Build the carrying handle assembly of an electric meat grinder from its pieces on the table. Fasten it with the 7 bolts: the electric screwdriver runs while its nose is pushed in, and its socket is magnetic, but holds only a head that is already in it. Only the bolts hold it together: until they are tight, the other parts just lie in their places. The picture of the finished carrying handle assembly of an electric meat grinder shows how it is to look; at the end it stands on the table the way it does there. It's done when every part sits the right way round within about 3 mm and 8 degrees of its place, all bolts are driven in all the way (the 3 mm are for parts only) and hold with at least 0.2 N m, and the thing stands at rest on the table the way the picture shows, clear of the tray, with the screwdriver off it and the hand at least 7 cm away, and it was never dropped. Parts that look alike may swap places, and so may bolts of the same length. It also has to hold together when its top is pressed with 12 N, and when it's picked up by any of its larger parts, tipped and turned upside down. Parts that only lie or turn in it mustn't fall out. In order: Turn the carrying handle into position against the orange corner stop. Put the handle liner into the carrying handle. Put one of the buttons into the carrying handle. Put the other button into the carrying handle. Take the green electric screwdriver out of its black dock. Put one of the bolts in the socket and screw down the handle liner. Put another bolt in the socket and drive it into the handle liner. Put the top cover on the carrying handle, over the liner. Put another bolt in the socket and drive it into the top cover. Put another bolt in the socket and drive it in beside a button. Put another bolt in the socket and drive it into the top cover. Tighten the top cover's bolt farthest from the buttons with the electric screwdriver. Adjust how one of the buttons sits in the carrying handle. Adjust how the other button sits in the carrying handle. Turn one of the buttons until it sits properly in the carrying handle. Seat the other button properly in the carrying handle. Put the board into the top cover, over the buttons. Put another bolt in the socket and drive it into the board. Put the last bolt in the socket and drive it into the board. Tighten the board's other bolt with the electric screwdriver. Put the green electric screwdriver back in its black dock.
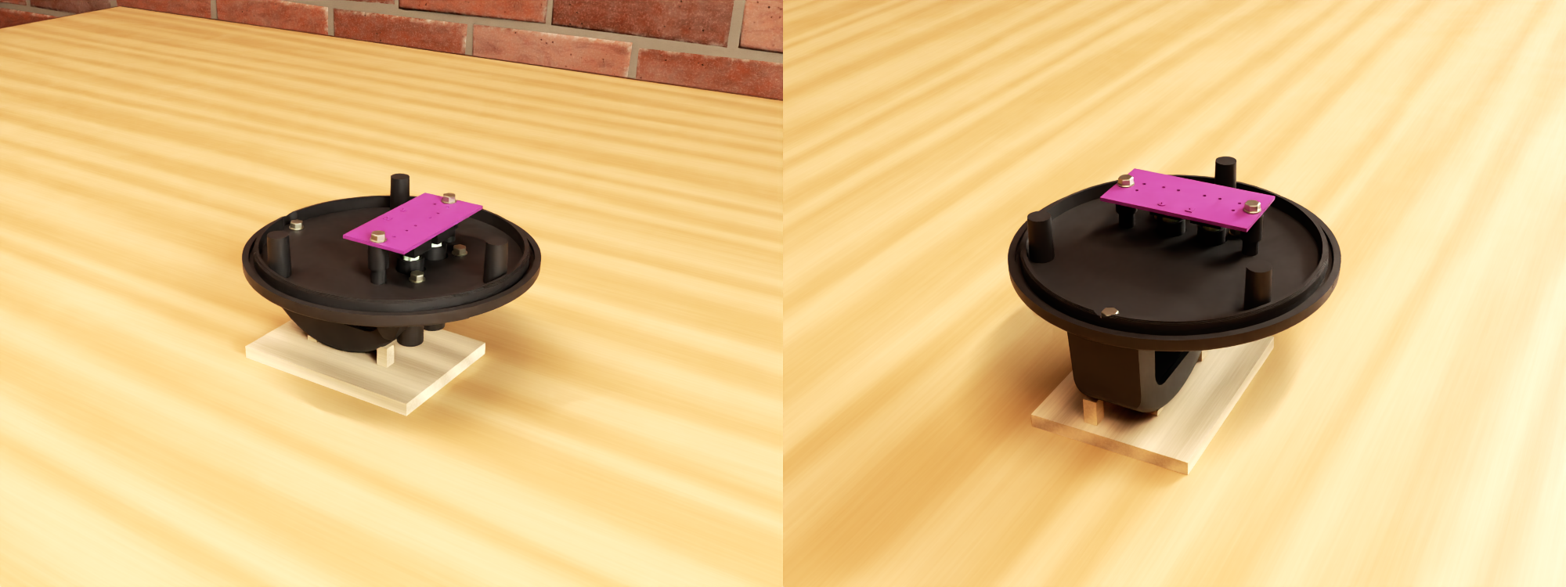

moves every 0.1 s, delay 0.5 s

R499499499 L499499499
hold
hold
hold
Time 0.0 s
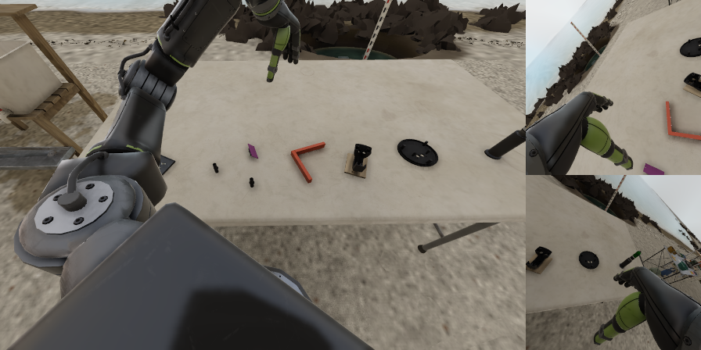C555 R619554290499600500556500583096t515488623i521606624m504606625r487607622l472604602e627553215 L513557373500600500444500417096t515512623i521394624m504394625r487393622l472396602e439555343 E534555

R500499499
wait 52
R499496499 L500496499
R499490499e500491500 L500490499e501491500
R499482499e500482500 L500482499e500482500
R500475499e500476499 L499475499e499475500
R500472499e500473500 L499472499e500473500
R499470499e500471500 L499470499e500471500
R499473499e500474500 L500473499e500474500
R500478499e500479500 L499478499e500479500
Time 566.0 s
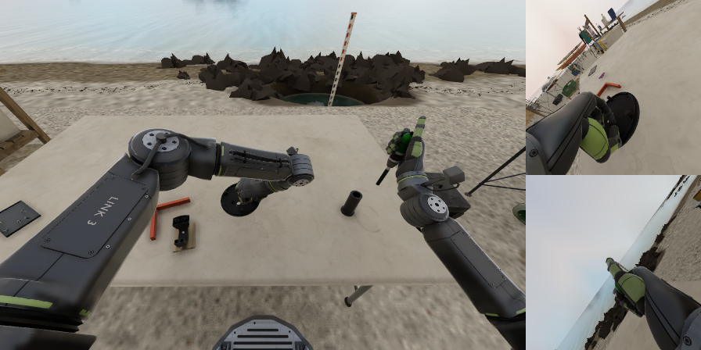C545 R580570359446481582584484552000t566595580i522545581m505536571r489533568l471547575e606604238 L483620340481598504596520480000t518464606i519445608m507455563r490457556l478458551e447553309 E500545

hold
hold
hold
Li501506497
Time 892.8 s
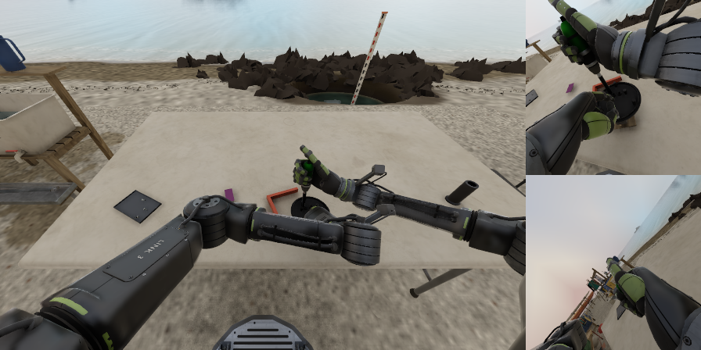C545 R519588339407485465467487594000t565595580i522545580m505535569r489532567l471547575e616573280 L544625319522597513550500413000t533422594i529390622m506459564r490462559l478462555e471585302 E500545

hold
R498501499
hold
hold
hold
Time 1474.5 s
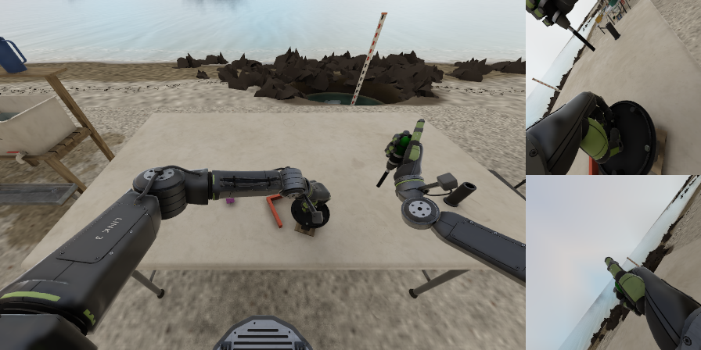C545 R584571362445480581583479551000t568594580i522547583m506536571r488535571l472543574e627574250 L542633344502599512409507458006t517469606i518437608m507457574r490460566l479461560e446572310 E500545

Lt500500499i500502498m500500499r500500499l500500499
Lt501499498i501503497m500500497r500500497l501500497
hold
Lt501497498i501504498m500500497r500500497l501500497
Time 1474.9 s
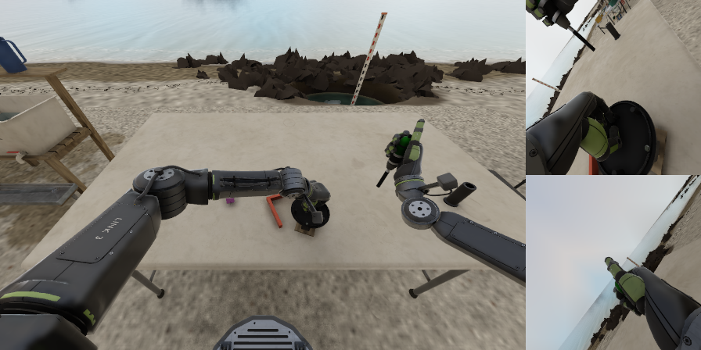C545 R584571362445480581583479551000t568594580i522547583m506536571r488535571l472543574e627574250 L542633344502599512409507458000t517465607i518443609m507457574r490460566l479461560e446572310 E500545

Lm500500497r500500497l500500497
Lt500497499m500500497
Lm500500497r500500497l500499498
Lm500500497l500499498
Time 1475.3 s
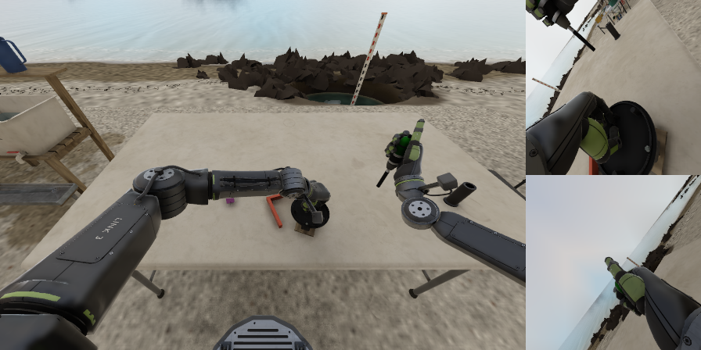C545 R584571362445480581583479551000t568594580i522547583m506536571r488535571l472543574e627574250 L542633344502599512409507458000t518466606i519444607m507457572r490460564l479461557e446572310 E500545

Lm500500497r499499498
Lm500499498l500499499
Lm500499498r500499499l500499499
Lr500499499
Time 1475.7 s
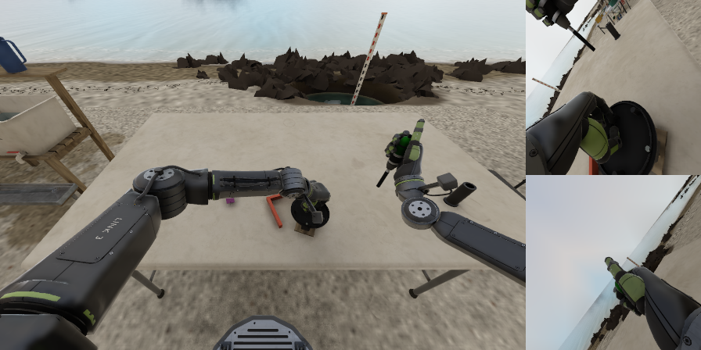C545 R584571362445480581583479551000t568594580i522547583m506536571r488535571l472543574e627574250 L542633344502599512409507458000t518465606i519444608m507457568r491460560l479461554e446572310 E500545

hold
Lr500499499
hold
hold
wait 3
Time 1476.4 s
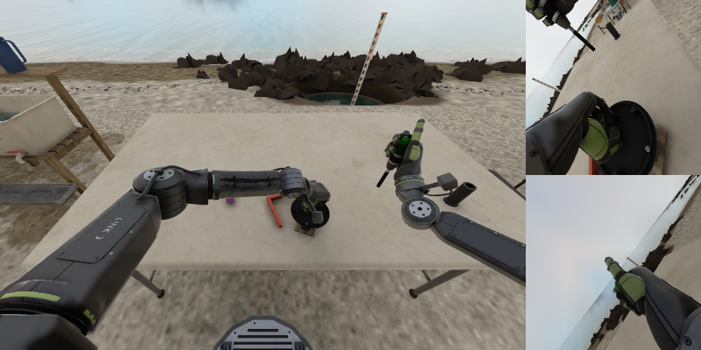C545 R584571362445480581583479551000t568594580i522547583m506536571r488535571l472543574e627574250 L542633344502599512409507458001t518465606i519444608m507456564r490458557l479459552e446572310 E500545

hold
hold
L499498499
L499497499
L499496499
L500496499
hold
hold
L499498499
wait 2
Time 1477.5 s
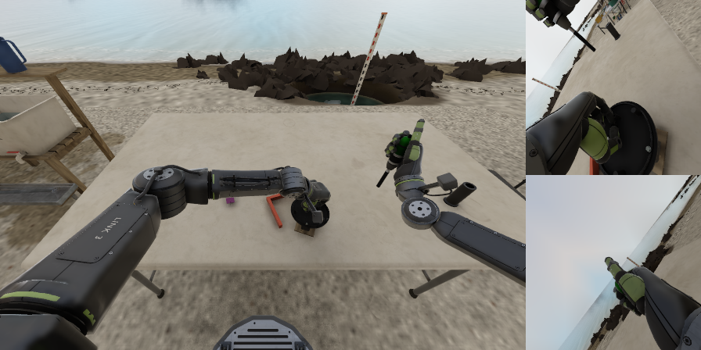C545 R584571362445480581583479551000t568594580i522547583m506536571r488535571l472543574e627574250 L542632344502599512409507458001t518466606i519444608m507456564r490458557l479459552e446571310 E500545

hold
hold
hold
hold
hold
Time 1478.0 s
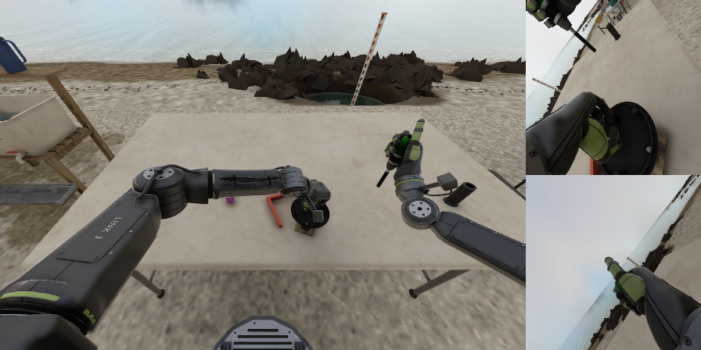C545 R584571362445480581583479551000t568594580i522547583m506536571r488535571l472543574e627574250 L543632344502599512409507458001t518466606i519444608m507456564r490458557l479459552e446571311 E500545

hold
hold
Li500504499
hold
Lt501496498
hold
hold
Lt500496498
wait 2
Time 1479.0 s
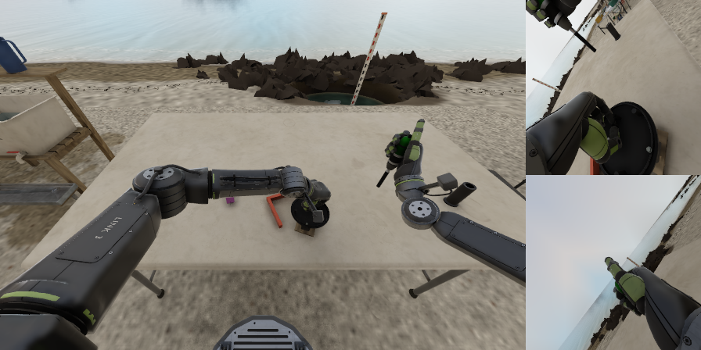C545 R584571362445480581583479551000t568594580i522547583m506536571r488535571l472543574e627574250 L543632344502599512409507458001t518466606i518444608m507456564r490458557l479459552e446571311 E500545

hold
hold
hold
hold
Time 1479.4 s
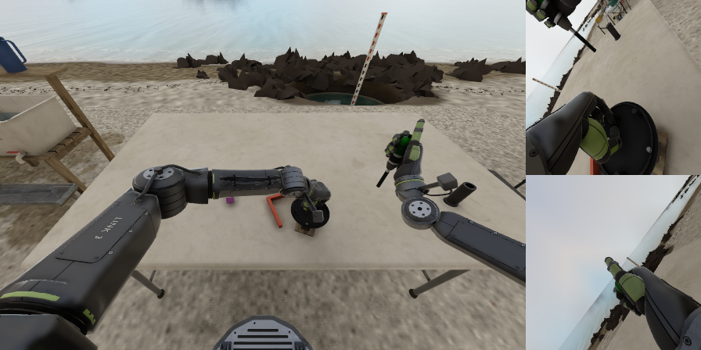C545 R584571362445480581583479551000t568594580i522547583m506536571r488535571l472543574e627574250 L543632344502599512409507458001t518466606i518444608m507456564r490458557l479459552e446571311 E500545

hold
Li501504497
hold
hold
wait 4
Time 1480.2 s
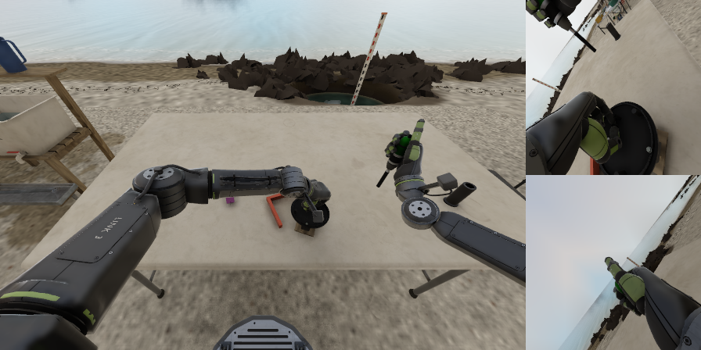C545 R584571362445480581583479551000t568594580i522547583m506536571r488535571l472543574e627574250 L543632344502599512409507458001t518466606i519444608m507456564r490458557l479459552e446571311 E500545

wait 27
Li500503498
hold
hold
hold
hold
hold
